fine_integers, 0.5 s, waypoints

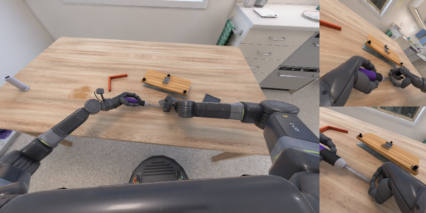R 452 -54 -3, 5 38 -92, 100 -9 2, 0, tips 18 38 106, 19 51 108, 7 44 66, -10 42 58, -22 41 53. L 465 99 52, -18 -92 -34, -97 11 19, 23, tips 15 -27 124, 23 -65 125, 6 -65 125, -10 -43 56, -22 -42 51. Base. Head -3 53. Camera 106 -4 561, 53 -4 -84, -6 -100 1
45187,-5353,-260,-21084,-19307,-4346,0,1755,3834,10574,1916,5096,10799,685,4429,6563,-1027,4226,5806,-2178,4102,5275,46513,9856,5169,14280,-14015,7766,2318,1494,-2706,12364,2305,-6513,12465,622,-6537,12471,-1048,-4281,5623,-2222,-4211,5085,0,0,0,-590,9224

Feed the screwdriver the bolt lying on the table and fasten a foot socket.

45197,-5214,-148,-21079,-19311,-4352,0,1836,4133,10393,1982,4868,10673,682,4429,6550,-1034,4244,5787,-2153,4101,5270,46505,9797,5140,14282,-14013,7774,856,1773,-4804,11681,2161,-5469,12172,663,-5556,12078,-1028,-4226,5618,-2185,-4211,5080,-2,-12,-2,-592,9224
